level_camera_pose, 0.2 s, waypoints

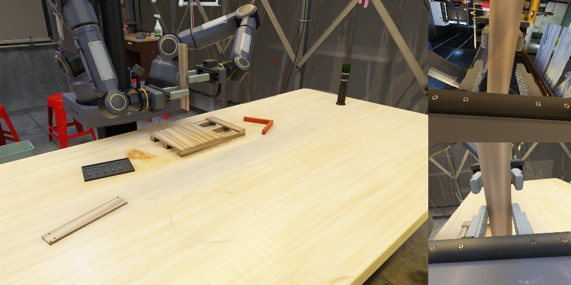R -106 251 990, 77 0 64, 64 1 -77, 38. L -88 211 1005, -78 0 -63, 63 1 -78, 53. Base. Camera 477, 0 40 92, 100 0 0
R474563498577500564564501423038 L478553501422500437563501422053 B500500500

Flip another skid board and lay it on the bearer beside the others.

R472563496577500564564500423031 L483553505422500437563500422053
